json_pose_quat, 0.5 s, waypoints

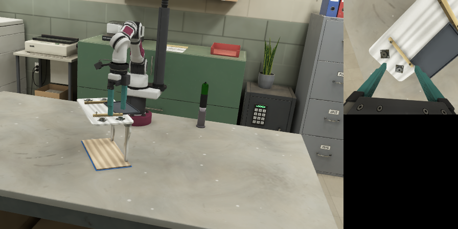R 508 64 226, 0 0 -100, -98 21 0, 80. Camera 1778 473 669, -94 -15 -32, -19 98 9
{"arm": {"position": [0.508, 0.064, 0.226], "rotation": [0.000, -0.628, 0.779, -0.002], "gripper": 0.080}}

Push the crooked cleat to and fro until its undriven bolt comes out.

{"arm": {"position": [0.483, 0.039, 0.225], "rotation": [0.000, -0.259, 0.966, -0.007]}}
